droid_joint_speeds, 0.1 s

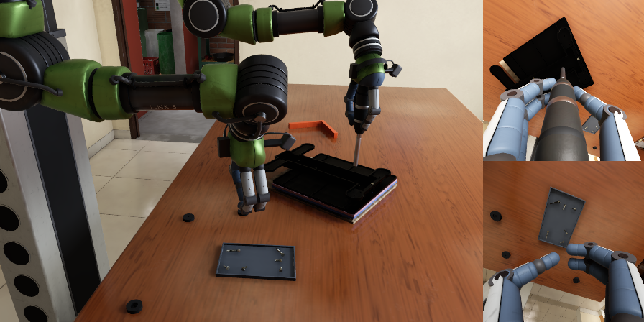R joints -5 -4 96 38 -108 71, 401 -130 139, 0 0 -100, 50 -86 0, 9, tips 0 -14 130, 12 13 131, -12 13 131. L joints 4 20 76 38 -82 111, 611 190 195, -3 -1 -100, 42 -91 0, 20, tips 0 19 145, 12 -19 146, -12 -16 145. Torso joints 783. Base. Camera 518 -727 511, -18 89 -42, 98 20 -2

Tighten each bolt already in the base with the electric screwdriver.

[0.00, 0.00, 0.01, 0.00, 0.00, 0.00, 0.92, 0.000, 0.000, 0.000, 0.000, 0.000, 0.000, 0.000, 0.000, 0.000, -0.06, 0.15, -0.22, -0.01, 0.09, 0.01, 0.96, 0.000, 0.000, 0.000, 0.000, 0.000, 0.000, 0.000, 0.000, 0.000, 0.000, 0.000, 0.000, 0.00]
